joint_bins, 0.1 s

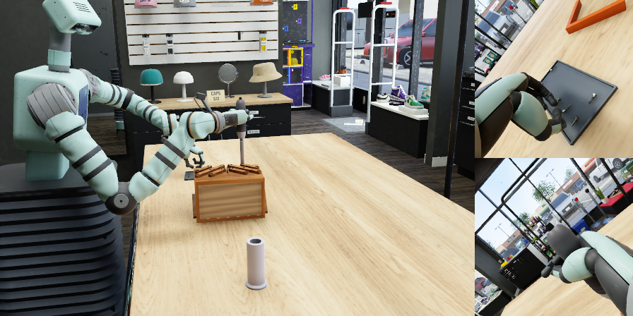R joints 35 11 1 111 41 -53 96, 614 -112 298, 48 88 0, 88 -48 0, 0, tips 11 47 97, 17 26 96, 5 35 64. L joints 42 70 -56 118 53 -56 68, 468 227 21, -2 -5 -100, -95 31 0, 0, tips 15 -30 90, 16 -49 92, 5 -37 62. Torso joints 210. Base. Camera 354 -1507 543, 16 95 -27, 99 -17 -3

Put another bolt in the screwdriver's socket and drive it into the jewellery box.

128 128 128 128 128 128 128 0 128 128 128 128 128 128 128 128 128 128 128 128 128 128 128 128 0 128 128 128 128 128 128 128 128 128 128 128 128 128
